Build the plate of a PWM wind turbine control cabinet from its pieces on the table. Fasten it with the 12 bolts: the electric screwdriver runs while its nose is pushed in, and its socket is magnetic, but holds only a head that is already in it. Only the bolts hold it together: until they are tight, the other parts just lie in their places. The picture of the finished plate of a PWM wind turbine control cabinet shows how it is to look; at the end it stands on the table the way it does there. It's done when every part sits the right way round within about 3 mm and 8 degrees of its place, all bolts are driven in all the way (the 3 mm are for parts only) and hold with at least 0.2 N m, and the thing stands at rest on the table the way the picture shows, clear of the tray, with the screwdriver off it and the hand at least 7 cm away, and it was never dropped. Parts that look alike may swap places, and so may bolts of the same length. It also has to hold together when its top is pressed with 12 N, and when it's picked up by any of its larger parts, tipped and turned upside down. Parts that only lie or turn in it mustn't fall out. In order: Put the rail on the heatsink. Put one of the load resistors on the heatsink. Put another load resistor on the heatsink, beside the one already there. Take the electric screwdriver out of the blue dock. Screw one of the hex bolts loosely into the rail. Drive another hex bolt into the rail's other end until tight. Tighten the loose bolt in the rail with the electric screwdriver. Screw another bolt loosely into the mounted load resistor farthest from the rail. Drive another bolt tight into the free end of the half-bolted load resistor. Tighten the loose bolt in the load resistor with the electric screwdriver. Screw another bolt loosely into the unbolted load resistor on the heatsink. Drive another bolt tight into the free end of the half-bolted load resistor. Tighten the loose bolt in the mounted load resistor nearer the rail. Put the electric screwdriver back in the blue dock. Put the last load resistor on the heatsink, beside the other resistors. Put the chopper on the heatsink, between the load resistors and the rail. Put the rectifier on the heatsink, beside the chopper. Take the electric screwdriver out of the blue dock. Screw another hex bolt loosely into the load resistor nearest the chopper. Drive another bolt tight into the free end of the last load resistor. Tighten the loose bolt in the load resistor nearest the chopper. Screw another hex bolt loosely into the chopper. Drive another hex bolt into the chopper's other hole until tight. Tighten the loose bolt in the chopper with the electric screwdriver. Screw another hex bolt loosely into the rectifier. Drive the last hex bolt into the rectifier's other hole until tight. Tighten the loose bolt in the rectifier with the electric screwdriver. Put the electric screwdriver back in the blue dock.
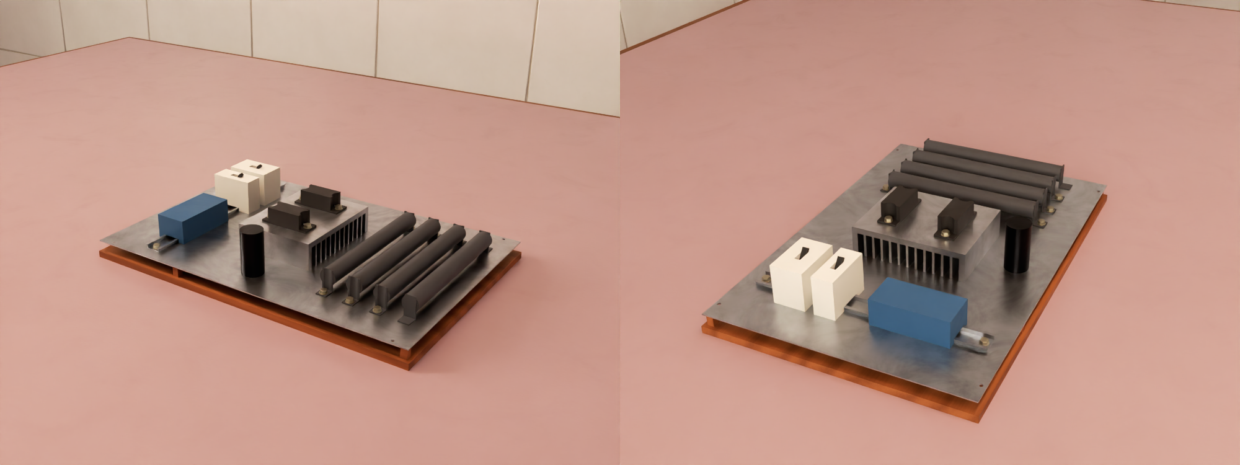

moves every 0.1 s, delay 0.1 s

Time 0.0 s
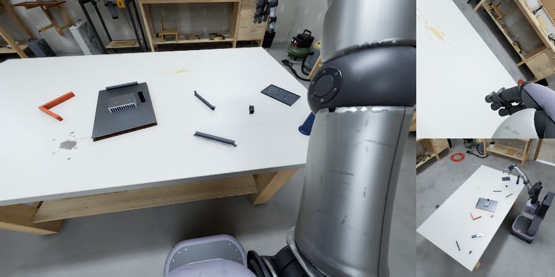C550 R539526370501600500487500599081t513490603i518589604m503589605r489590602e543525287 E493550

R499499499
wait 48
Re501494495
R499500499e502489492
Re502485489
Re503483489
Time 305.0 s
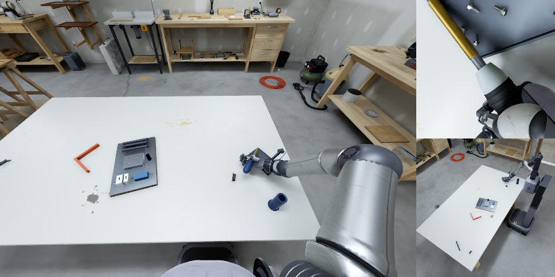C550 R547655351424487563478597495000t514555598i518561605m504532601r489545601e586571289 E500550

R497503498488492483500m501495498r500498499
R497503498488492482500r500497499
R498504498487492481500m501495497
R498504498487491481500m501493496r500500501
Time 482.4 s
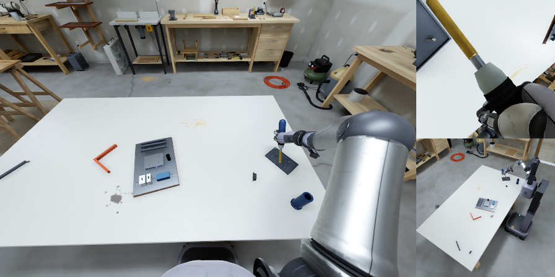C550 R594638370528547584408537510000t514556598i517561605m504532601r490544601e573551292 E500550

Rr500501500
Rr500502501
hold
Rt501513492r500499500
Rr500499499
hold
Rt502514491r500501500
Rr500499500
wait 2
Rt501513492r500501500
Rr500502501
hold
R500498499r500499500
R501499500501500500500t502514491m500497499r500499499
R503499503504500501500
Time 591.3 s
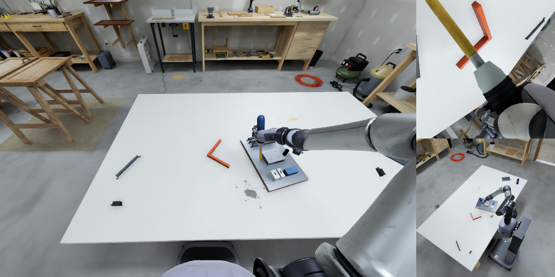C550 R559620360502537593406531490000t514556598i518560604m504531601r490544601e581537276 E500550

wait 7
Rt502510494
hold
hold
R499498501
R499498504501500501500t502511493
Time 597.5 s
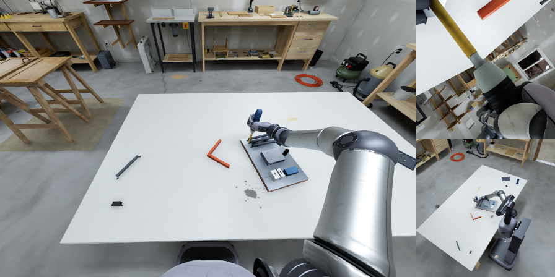C550 R560626387499506600401516498000t514556598i518560604m504531602r490544601e580564292 E500550

Rt502510494
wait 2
Rm500498499
Rt502511493
hold
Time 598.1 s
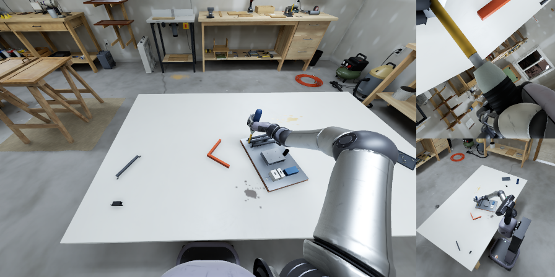C550 R560626387499506600401516498000t514556598i518560604m504531601r490544601e580564292 E500550

hold
hold
Rt502510494
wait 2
R499498498
R500498498t502511493
R500498497
R500498497
R500498497t502510494
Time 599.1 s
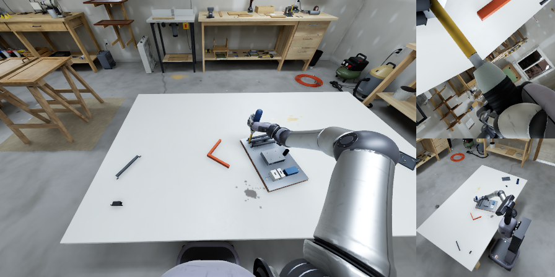C550 R560626387499506600401516498000t514556598i518560604m504531601r490544601e580564292 E500550

R499498497
hold
R499498498
Rt502511493
hold
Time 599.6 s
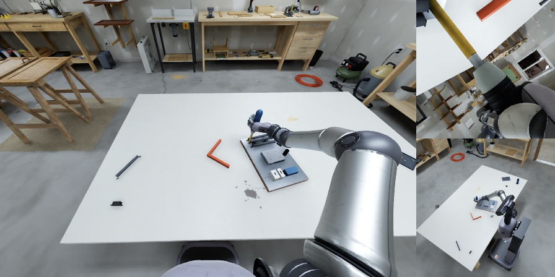C550 R561626386499506600401516498000t514556598i518560604m504531601r490544601e580564291 E500550

hold
hold
R499499499t502510494
R499500499
hold
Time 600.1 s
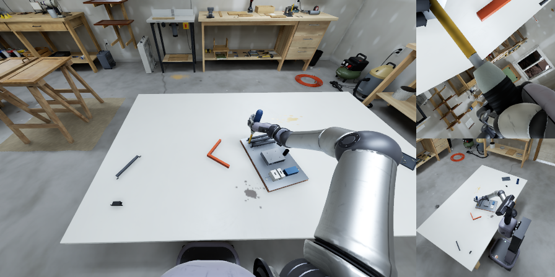C550 R561626386499506600401516498000t514556598i518560604m504531601r490544601e580564291 E500550

R499500499
Rt502511493
hold
hold
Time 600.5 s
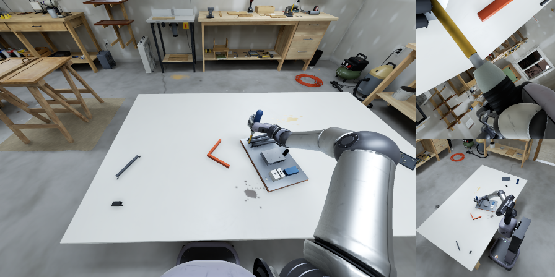C550 R561627386499506600401516498000t514556598i518560604m504531601r490544601e580564292 E500550

Rt502510494
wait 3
Rt502511493i500492499
hold
R499497499
R499496498t502510494
R499494498
R499491498
R498487498
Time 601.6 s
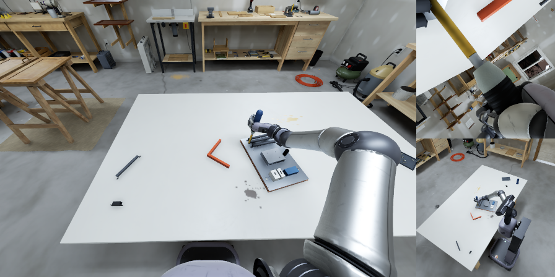C550 R561626386499506600401516498000t514556598i518560605m504531601r490544601e580564291 E500550

R498479498t502511493
R498472498e505483491
R498472498
R498478498
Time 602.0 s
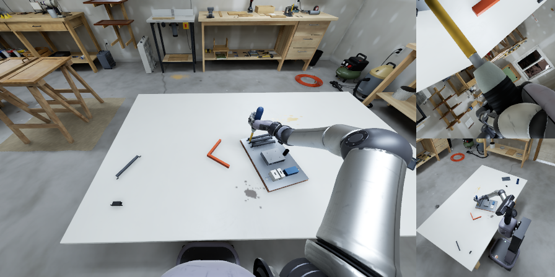C550 R560621386499506600401516498000t514556598i518560605m504531601r490544601e581560290 E500550

R498486498
R498493498t502510494
R498498491497500499500
R498501483494500497500
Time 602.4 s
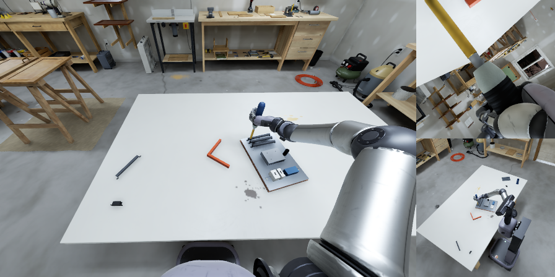C550 R560616386499506600401516498000t514556598i518560605m504531601r490544601e582557288 E500550

R498502470490500494500
R497503458486500492500
R496503451483500491500
R495503449481500491500
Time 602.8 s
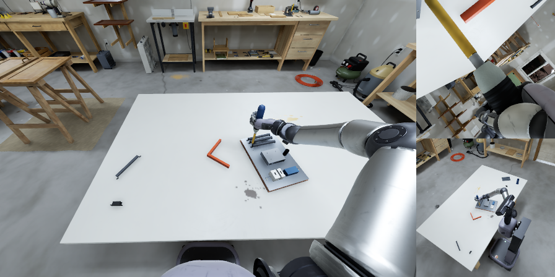C550 R560617378499515599402521496000t514556598i518560605m504531601r490544601e583551284 E500550

R496503454483500491500
R497503462486500492500
R498502474490500495500
R498501485i499492498
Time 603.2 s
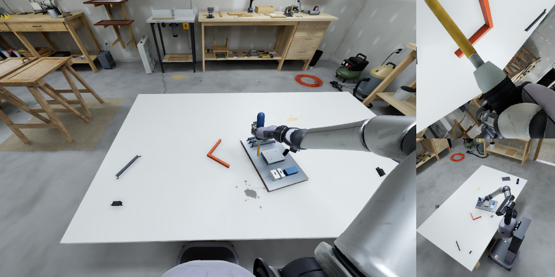C550 R559619364502532595405529492000t514556598i518560605m504531601r490544601e582539277 E500550

hold
R499499496
R499499498
hold
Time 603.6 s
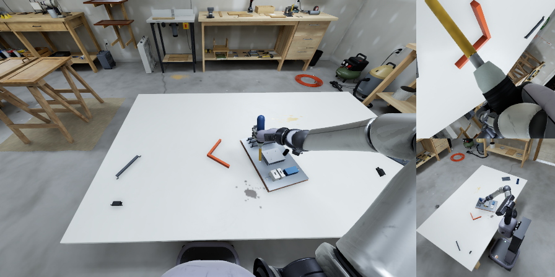C550 R559619360502536593405531490000t514556598i518560604m504531601r490544601e581537276 E500550

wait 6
Rr499500500
hold
Rr500501501
Rr500502501
hold
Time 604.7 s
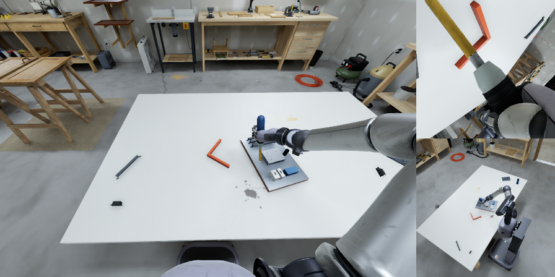C550 R559619360502537593405531490000t514556598i518560604m504531601r489545601e581537276 E500550

R499498500t501511493
R499498502500500500500r500499500
R499496509503500502500r500498499
R499494519506500503500e507513506
R499492528510500505500r500501500
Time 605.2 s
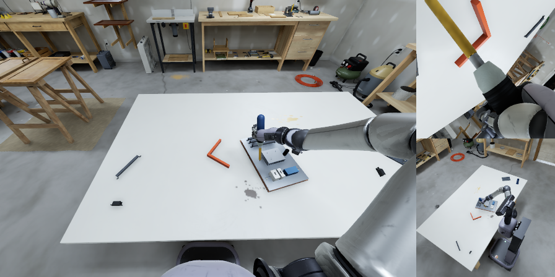C550 R559619362502535594405530491000t514556598i518560604m504531601r489545601e581537276 E500550

R500490535512500507500r500501500
R500490538514500508500
R500490540514500508500r500498499
R500492538514500507500t502510494
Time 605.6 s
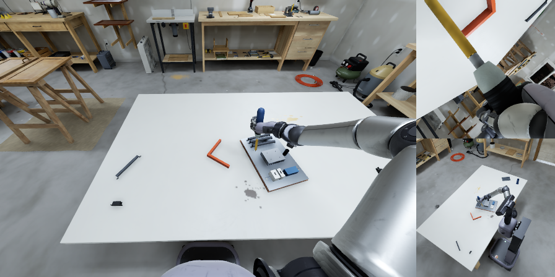C550 R559616373500523597403524494000t514556598i518560604m504531601r489546601e583544280 E500550

R501494536513500507500
R500502528511500506500
R500510519508500504500r500501501
R500517510
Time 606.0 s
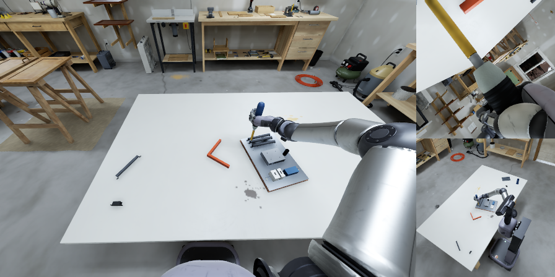C550 R559616384499509600402517497000t514556598i518560604m504531601r489544600e582553286 E500550

R501520504
R500517501
R500511500
R500505499
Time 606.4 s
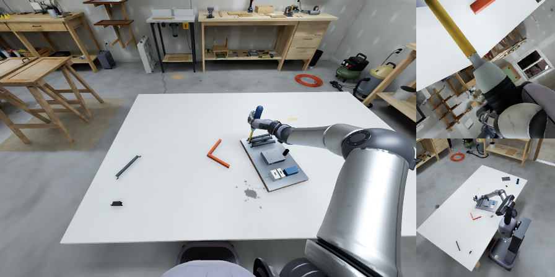C550 R560622386498506600401516497000t514556598i518560604m504531601r489545601e581560290 E500550

hold
hold
hold
hold
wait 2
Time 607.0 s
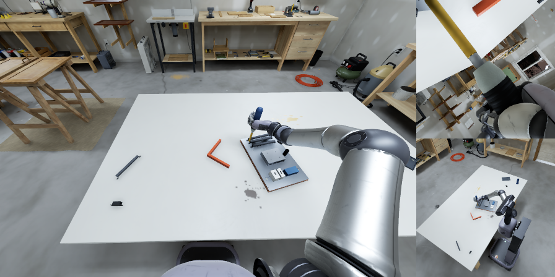C550 R560623386498506600401516498000t514556598i518560604m504531601r489545601e581562291 E500550

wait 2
Rt501511494
hold
Rt501511493
R498499499t502514491m500499499
R498500499
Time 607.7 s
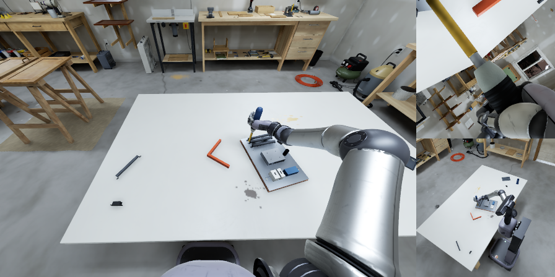C550 R560623386498506600401516498000t514555599i518560604m504531601r489545601e581562291 E500550

R498501499t502511493
R500503499m500498499
R500503500t501510494
R501503500
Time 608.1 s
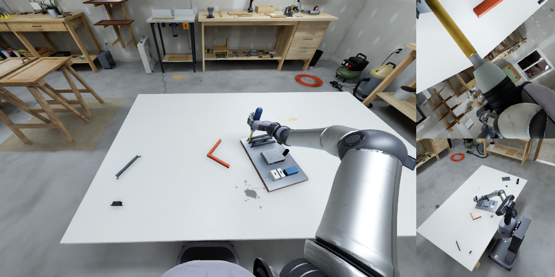C550 R560624387499506600401516498000t514556598i518560604m504531601r489545601e581562291 E500550

Rr500499499
hold
hold
Rr501499500
hold
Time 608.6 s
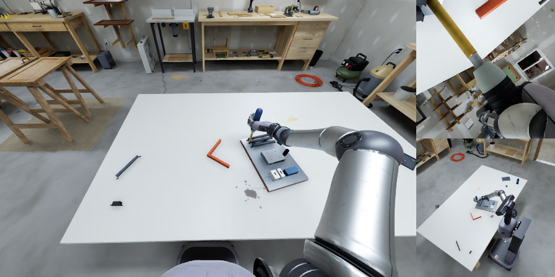C550 R560625387498506600401516497000t514555598i518560604m504531601r490544601e581563291 E500550

Rt502511493
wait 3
R499499498t501510494
R499500498
R499501498
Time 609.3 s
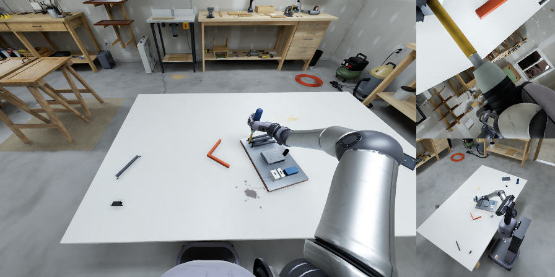C550 R560625387498506600401516497000t514556598i518560604m504531601r490544601e581563291 E500550

R499501499t502511493
R499501499
R499501499
hold
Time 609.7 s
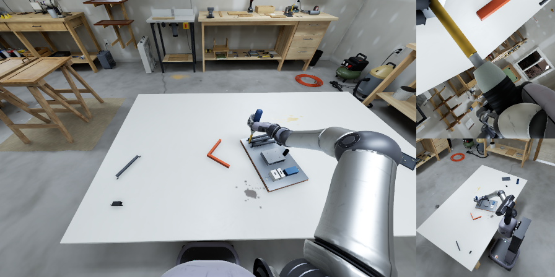C550 R560626387499506600401516498000t514556598i518560604m504531601r490544601e580564291 E500550

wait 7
Rm500499500
hold
hold
Rm500498499
hold
hold
Rm500498498
R499498498
hold
R500498497m500499500
R500498497
hold
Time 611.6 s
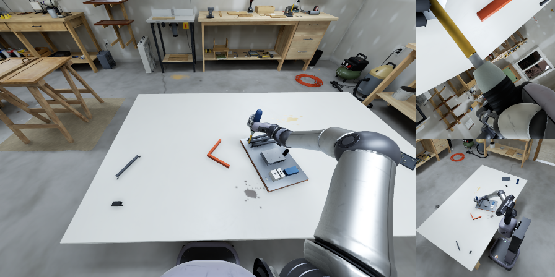C550 R560626386498506600401516498000t514556598i518560604m504531601r490544601e581564291 E500550

R499498497t502510494m500498499
R499498498
hold
hold
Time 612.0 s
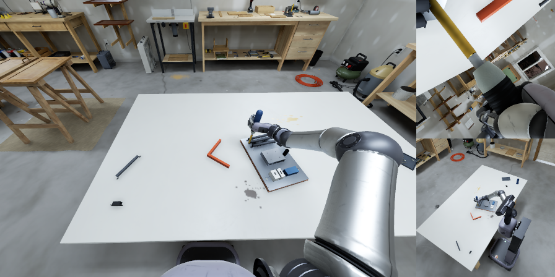C550 R561626386498506600401516498000t514556598i518560604m504531602r490544601e581564291 E500550

R499499499
hold
R499500499
hold
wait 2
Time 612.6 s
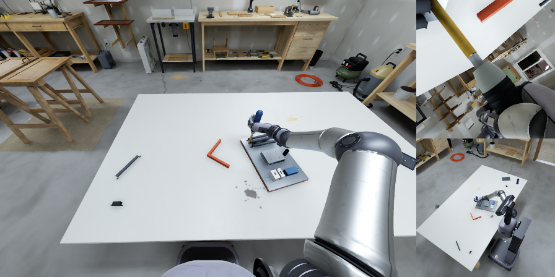C550 R561627386498506600401516498000t514556598i518560604m504531602r490544601e581564291 E500550

hold
hold
Rt502511493
hold
hold
hold
Rt502510494
Rm500498498
hold
hold
Rt502511493m500499500
R499499499
hold
R500498498t502510494
Rm500498499
hold
hold
hold
Rt502511493
hold
hold
Rt502510494
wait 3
Rt502511493
hold
hold
Rt502510494
hold
R499499498
hold
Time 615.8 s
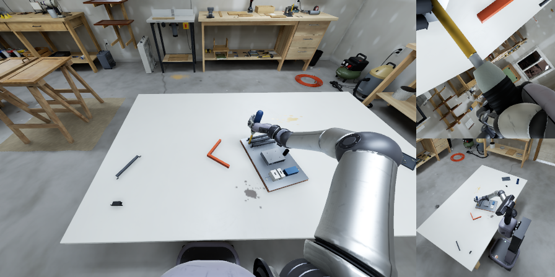C550 R561627386498506600401516498000t514556598i518560604m504531601r490544601e581564291 E500550

Rt502511493
R500498498
hold
Rt502510494
R499498499
hold
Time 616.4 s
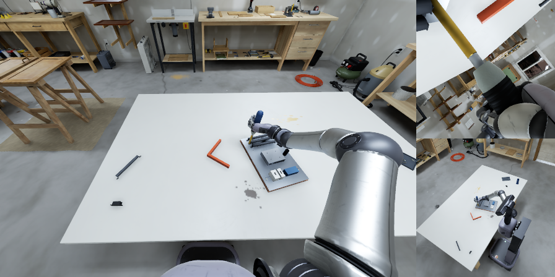C550 R561627386499506600401516498000t514556598i518560604m504531601r490544601e581564291 E500550

R498498499
hold
Rt502511493
hold
hold
Rt502510494
Rm500498498
hold
hold
Rm500499500
Rt502511493
R499499499
hold
Rt502510494m500498499
R499500499
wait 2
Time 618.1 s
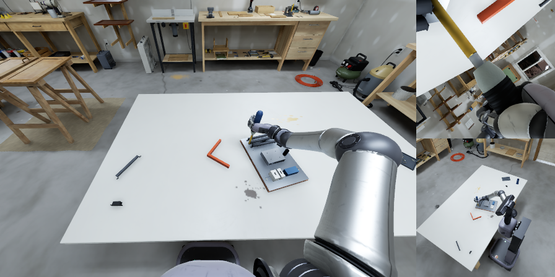C550 R561627386498506600401516498000t514556598i518560604m504531601r490544601e581564291 E500550

R499500499t502511493
hold
hold
Rt502510494
hold
hold
hold
Rt502511493
hold
hold
Rt502510494
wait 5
R499499499
R499498499
hold
R499497500
hold
hold
hold
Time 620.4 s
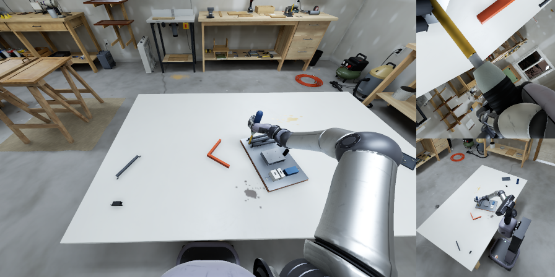C550 R561627386499507600401516497000t514556598i518560604m504531601r490544601e581564291 E500550

R499497499
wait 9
Rt503511493
hold
hold
Rt502510494
hold
R499498500
Rt502511493
hold
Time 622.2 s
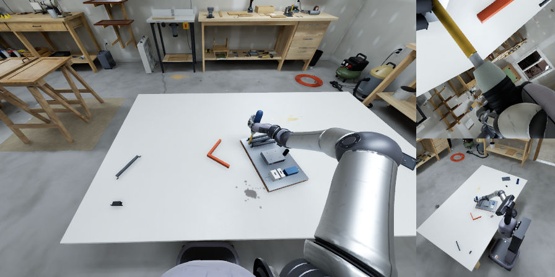C550 R561627386499506600401516498000t514556598i518560604m504531601r490544601e581564291 E500550

hold
hold
R499499498t502510494
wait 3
Rt502511493
hold
hold
Rt502510494
hold
hold
Rm500498498
Rt502511493
hold
Rm500499500
R499498500
Rt502510494
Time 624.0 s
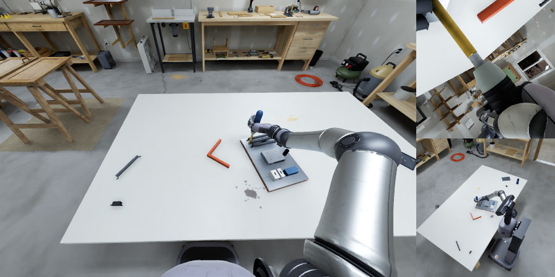C550 R561627386498506600401516498000t514556598i518560604m504531601r490544601e581564291 E500550

R498498501m500498499
hold
hold
R499498499
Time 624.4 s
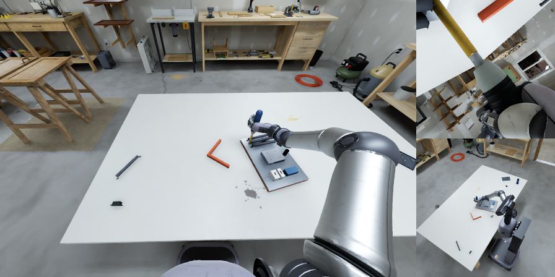C550 R561627386498506600401516497000t514556598i518560604m504531601r490544601e581564292 E500550

R499498498
R499498497
Rt502511493
hold
hold
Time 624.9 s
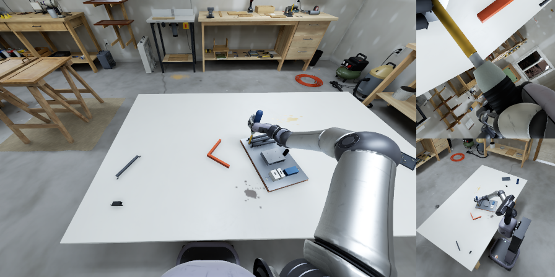C550 R561627386498506600401516497000t514556598i518560604m504531601r490544601e581564291 E500550

Rt502510494
hold
hold
hold
Rt502511493
hold
hold
Rt502510494
hold
R499499499
hold
Rt502511493
R499500499
hold
Rt502510494
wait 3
Rt502511493
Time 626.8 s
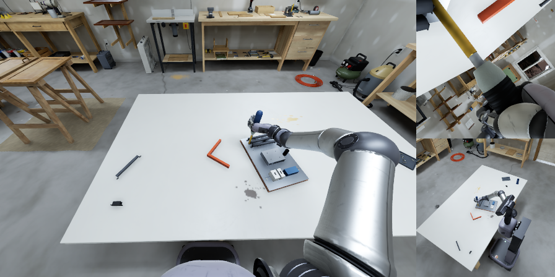C550 R561627386498506600401516497000t514556598i518560604m504531601r490544601e581565292 E500550

hold
hold
Rt502510494
hold
hold
hold
R499500499t502511493
hold
hold
R499501499t502510494
hold
hold
hold
hold
Rt502511493
hold
hold
Rt502510494
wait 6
R499500499
hold
R500500500
R500501501
R500502501
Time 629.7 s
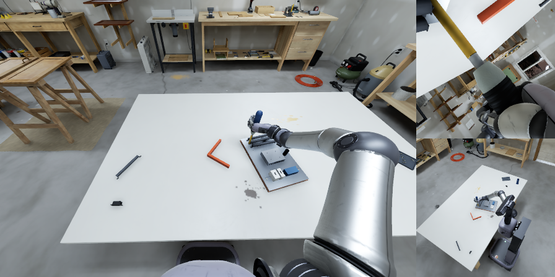C550 R561627386498507600401516497000t514556598i518560604m504531601r490544601e581565292 E500550

R499503501
R499504500
R499504500
hold
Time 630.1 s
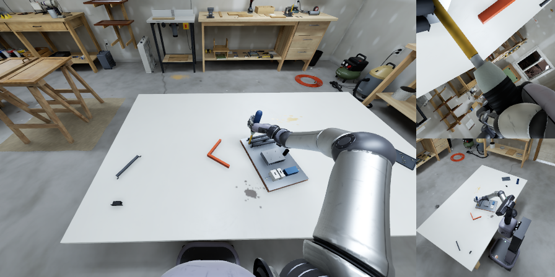C550 R561628387498507600401516497000t514556598i518560604m504531601r490544601e580565293 E500550

hold
R500503499
Rt503511493
hold
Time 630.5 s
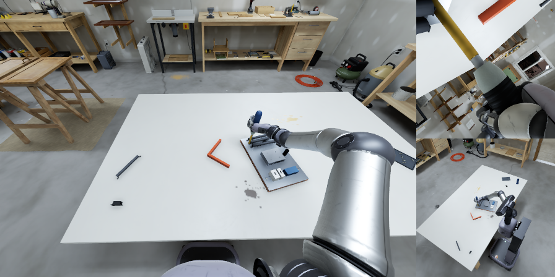C550 R561628387498507600401516497000t514556598i518560604m504531601r490544601e580566293 E500550

hold
Rt502510494
hold
hold
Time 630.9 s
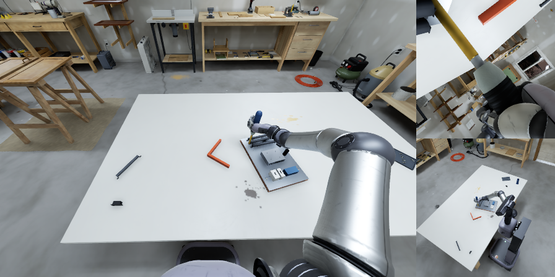C550 R561628387498507600401516497000t514556598i518560604m504531601r490544601e580566293 E500550

hold
hold
Rt503511493
hold
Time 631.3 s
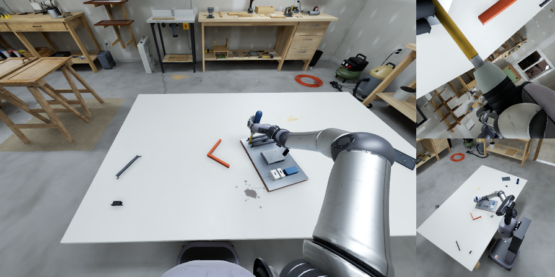C550 R561628387498507600401516497000t514556598i518560604m504531601r490544601e580566293 E500550

hold
Rt502510494
hold
hold
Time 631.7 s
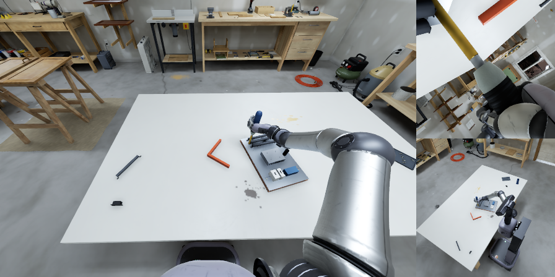C550 R561628387498507600401516497000t514556598i518560604m504531601r490544601e580566293 E500550

hold
hold
hold
hold
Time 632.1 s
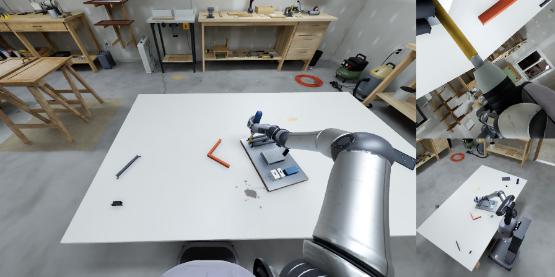C550 R561628387498507600401516497000t514556598i518560604m504531601r490544601e580566293 E500550

hold
hold
hold
hold
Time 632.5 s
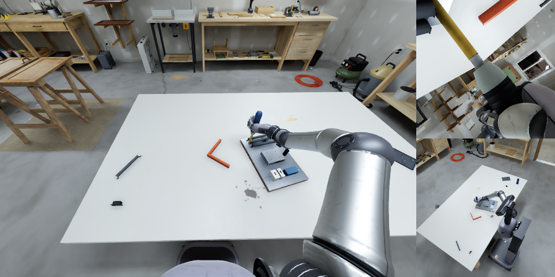C550 R561628387498507600401516497000t514556598i518560604m504531601r490544601e580566293 E500550

hold
hold
Rt503511493
hold
hold
hold
Rt502510494
hold
hold
Rt502511493
hold
hold
hold
Rt502510494
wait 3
R500500500
R499498499
R499495499
